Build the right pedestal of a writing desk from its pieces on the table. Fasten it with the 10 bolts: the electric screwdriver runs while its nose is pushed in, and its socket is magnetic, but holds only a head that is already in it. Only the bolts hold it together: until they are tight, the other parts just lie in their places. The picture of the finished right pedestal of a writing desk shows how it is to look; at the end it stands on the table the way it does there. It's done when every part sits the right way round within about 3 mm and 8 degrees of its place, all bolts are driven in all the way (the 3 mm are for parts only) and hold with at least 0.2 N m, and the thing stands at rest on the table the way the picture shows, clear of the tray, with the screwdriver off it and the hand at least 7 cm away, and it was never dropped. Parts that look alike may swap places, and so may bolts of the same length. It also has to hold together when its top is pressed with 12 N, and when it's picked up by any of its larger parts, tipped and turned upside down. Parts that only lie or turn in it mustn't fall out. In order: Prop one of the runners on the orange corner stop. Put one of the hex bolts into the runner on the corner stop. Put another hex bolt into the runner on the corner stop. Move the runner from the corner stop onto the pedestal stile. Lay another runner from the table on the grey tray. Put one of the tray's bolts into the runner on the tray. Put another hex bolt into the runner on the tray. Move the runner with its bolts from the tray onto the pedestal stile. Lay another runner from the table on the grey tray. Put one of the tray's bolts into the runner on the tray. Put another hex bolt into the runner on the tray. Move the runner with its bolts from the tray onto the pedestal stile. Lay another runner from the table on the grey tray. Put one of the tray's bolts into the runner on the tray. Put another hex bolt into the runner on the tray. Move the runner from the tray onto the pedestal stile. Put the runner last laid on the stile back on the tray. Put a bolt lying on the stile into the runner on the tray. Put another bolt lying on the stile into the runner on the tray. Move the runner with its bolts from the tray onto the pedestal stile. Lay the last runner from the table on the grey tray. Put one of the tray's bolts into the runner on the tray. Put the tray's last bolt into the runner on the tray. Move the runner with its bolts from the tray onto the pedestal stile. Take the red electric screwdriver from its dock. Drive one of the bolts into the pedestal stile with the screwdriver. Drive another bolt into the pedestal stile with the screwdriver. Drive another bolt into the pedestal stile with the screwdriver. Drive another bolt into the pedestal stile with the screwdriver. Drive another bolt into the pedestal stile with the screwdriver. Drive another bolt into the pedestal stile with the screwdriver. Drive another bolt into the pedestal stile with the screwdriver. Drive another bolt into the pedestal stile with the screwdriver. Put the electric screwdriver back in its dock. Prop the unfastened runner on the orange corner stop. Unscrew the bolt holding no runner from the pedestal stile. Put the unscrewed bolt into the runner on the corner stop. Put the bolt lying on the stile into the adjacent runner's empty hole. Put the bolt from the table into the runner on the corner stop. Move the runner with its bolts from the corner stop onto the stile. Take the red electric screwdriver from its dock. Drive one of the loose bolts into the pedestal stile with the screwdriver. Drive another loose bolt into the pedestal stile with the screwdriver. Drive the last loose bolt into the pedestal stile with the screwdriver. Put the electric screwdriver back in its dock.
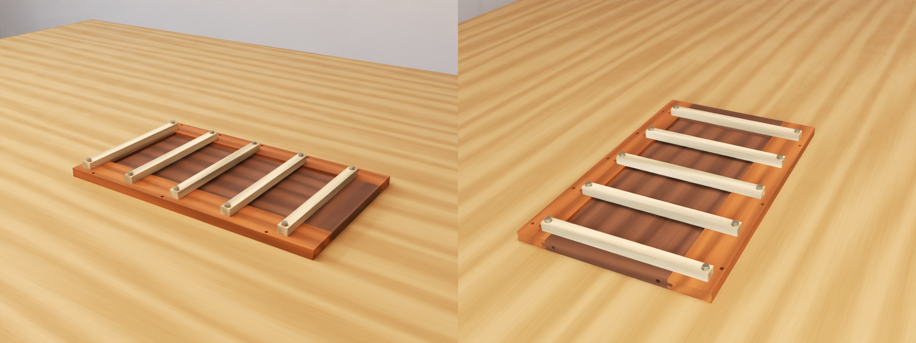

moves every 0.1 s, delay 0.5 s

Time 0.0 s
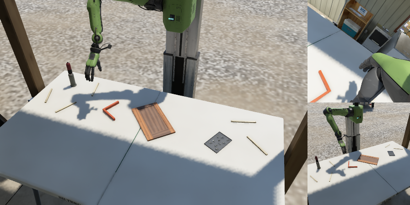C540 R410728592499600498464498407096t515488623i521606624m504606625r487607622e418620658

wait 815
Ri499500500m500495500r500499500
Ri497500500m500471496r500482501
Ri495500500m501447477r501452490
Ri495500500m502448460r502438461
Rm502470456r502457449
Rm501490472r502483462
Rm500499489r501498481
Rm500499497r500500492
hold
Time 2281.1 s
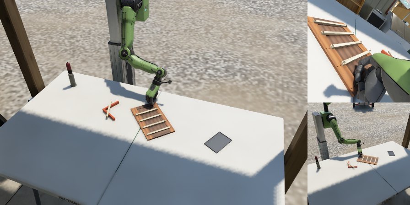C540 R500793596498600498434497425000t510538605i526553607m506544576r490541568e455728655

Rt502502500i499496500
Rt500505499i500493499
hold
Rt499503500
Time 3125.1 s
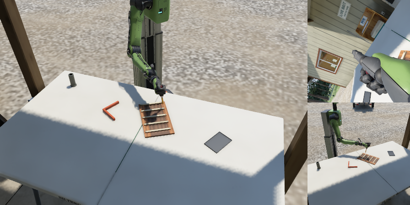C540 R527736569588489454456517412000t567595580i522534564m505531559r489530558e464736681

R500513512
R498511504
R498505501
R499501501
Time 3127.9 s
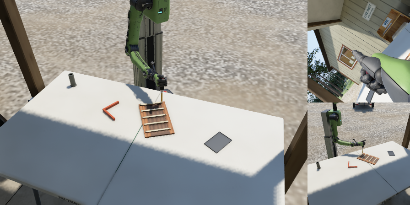C540 R531742592593488466465492407000t566595580i522534564m505531559r489530558e461740695

hold
hold
hold
hold
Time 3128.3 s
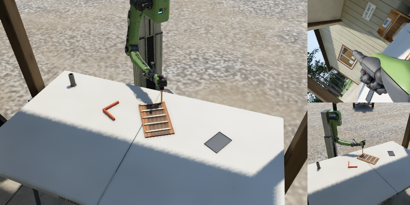C540 R531742592593488466465491407000t566595580i522534564m505531559r489530558e461740695

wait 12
R500503500
R500505501
R500506501
R500507500500500500500
R500507499
R499507499
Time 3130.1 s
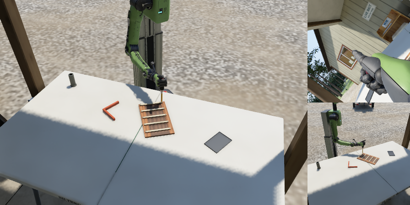C540 R531742593593488466465491407000t566595580i522534564m505531559r489530558e461740695

R500508500r499503495
R500508499
R499509499
R498510499
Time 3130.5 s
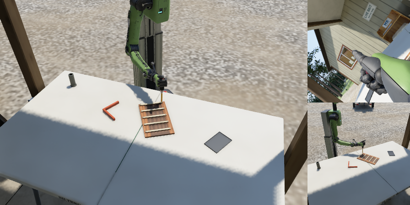C540 R531743593593489466465491407000t566595580i522534564m505531559r489530557e462740695

R498511499
hold
R499509499
hold
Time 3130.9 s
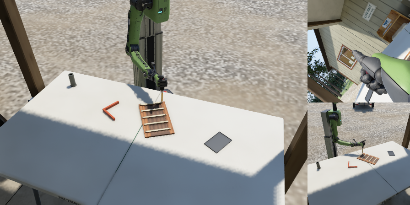C540 R531743593593489466465491407000t566595580i522534564m505531559r489529557e462741695

hold
hold
R499509499
hold
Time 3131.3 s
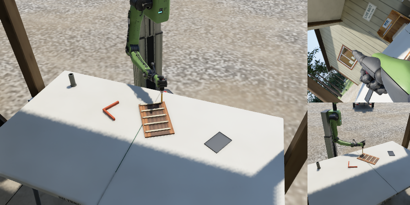C540 R531744593593489466465490407000t567595580i522534564m505531559r489529557e462741695

R499510498
hold
hold
hold
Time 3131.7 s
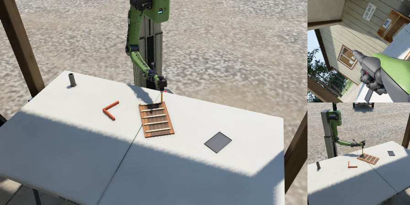C540 R531744593593489466465490407000t567595580i522534564m505531559r489529557e462741695

R499510499
hold
hold
hold
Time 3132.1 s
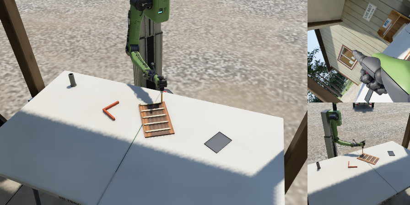C540 R531744593593489466465490407000t567595580i522534564m505531559r489529557e462741695

hold
hold
hold
hold
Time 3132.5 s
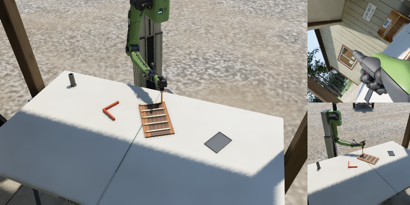C540 R531744593593489466465490407000t567595580i522534564m505531559r489529557e462741695

hold
hold
hold
hold
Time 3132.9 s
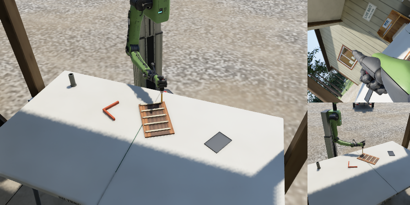C540 R531744593593489466465490407000t567595580i522534564m505531559r489529557e462741695

hold
R499509498
hold
R499510499
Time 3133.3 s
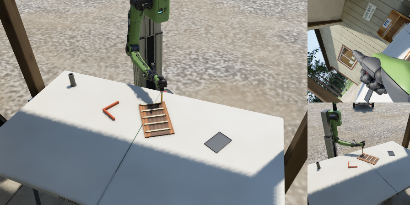C540 R531744593593489466465490407000t567595580i522534564m505531559r489529557e462741695

hold
hold
hold
hold
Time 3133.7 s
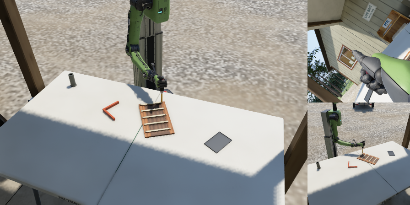C540 R531744593593489466465490407000t567595580i522534564m505531559r489529557e462741695

hold
hold
hold
hold
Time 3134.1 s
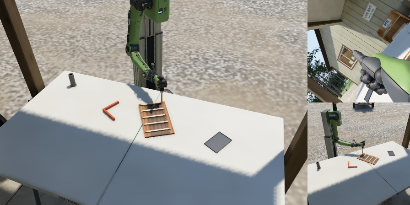C540 R531745593593489466465490407000t567595580i522534564m505531559r489529557e462741695

R499509498
hold
hold
R500509499
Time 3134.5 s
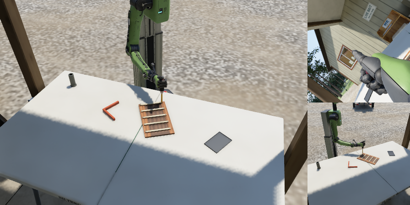C540 R531745593593489466465490407000t567595580i522534564m505531559r489529557e462741695

hold
R499509499
hold
hold
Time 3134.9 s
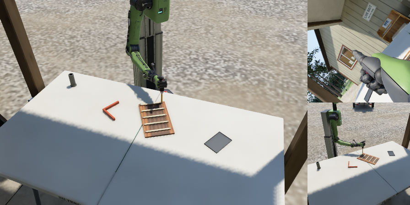C540 R531745593593489466465491407000t567595580i522534564m505531559r489529557e462741695

R499509498
hold
R499509499
hold
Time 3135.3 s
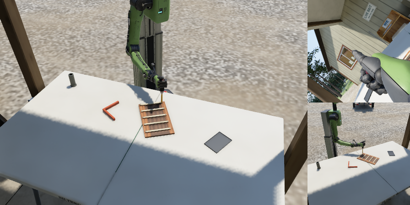C540 R531745593593489466465490407000t567595580i522534564m505531559r489529557e462741695

R499510499
hold
Rr500503495
hold
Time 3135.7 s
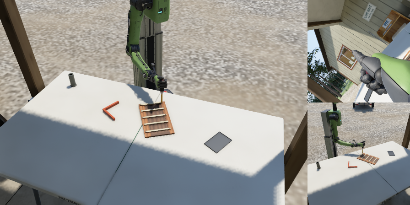C540 R531745593593489466464490407000t567595580i522534564m505531559r489529557e462741695

hold
hold
hold
hold
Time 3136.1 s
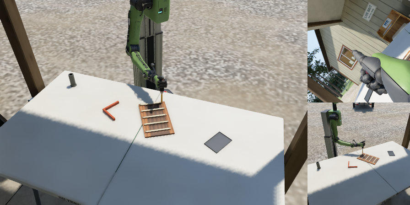C540 R531745593593488466465490407000t567595580i522534564m505531559r489529557e462741695

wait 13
R498510499501500499500
R497508496502500499500
R496505494504500498500
R496504492505500497500
R496503491505501498500
R495504491506501498500
R495504491506501498500
